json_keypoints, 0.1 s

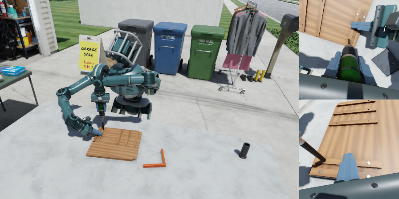R 446 -33 35, -34 74 -58, 91 42 0, 0. L 385 -40 189, 0 0 -100, 26 -97 0, 35. Base. Camera 1360 533 930, -83 -21 -51, -27 96 4
{"right": {"points": [487.4, -121.3, 104.9, 437.1, -37.0, 35.2, 455.3, -28.5, 35.3]}, "left": {"points": [384.5, -40.1, 308.8, 392.2, -67.0, 188.9, 377.9, -14.0, 188.7]}, "base": [0.0, 0.0, 0.000]}

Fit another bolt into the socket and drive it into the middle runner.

{"right": {"points": [486.7, -121.2, 100.4, 436.6, -37.9, 29.5, 454.7, -29.4, 29.4]}, "left": {"points": [384.9, -40.0, 318.8, 387.7, -50.1, 198.9, 382.6, -30.8, 198.8]}, "base": [-0.1, 0.0, 0.000]}
